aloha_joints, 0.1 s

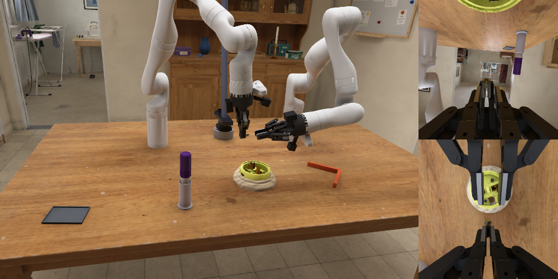R joints 26 28 -6 91 -8 63 58, 441 -54 208, -9 14 -99, 99 -8 -10, 4. L joints 9 48 10 112 -83 85 -26, 450 18 198, -11 -96 -25, 99 -8 -10, 20. Camera 1357 -371 578, -90 20 -39, 20 98 4
[0.157, 0.831, 0.174, 1.957, -1.457, 1.475, -0.454, 0.23, 0.447, 0.482, -0.102, 1.580, -0.136, 1.093, 1.013, 0.05]

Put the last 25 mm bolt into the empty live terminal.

[0.167, 0.834, 0.168, 1.962, -1.471, 1.466, -0.447, 0.23, 0.447, 0.482, -0.102, 1.579, -0.136, 1.093, 1.013, 0.03]
